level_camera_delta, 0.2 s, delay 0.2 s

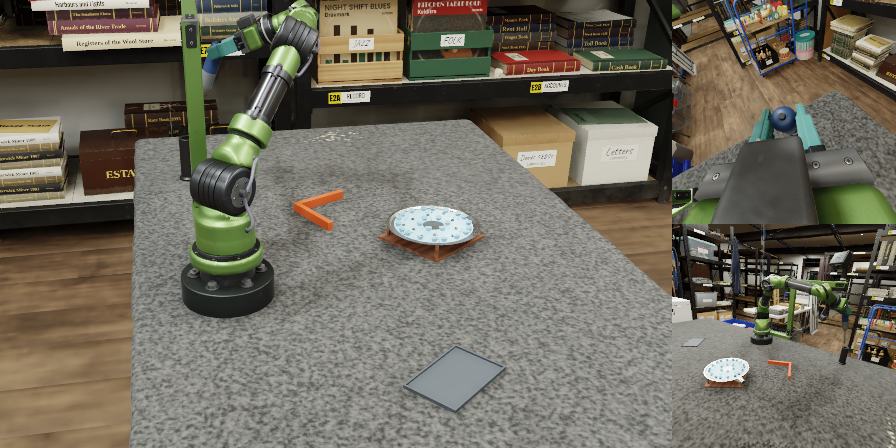R -269 451 1873, -90 39 18, 20 0 98, 34. Camera 1534, 0 43 90, 100 -1 0

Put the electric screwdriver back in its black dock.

R492518507501498502467
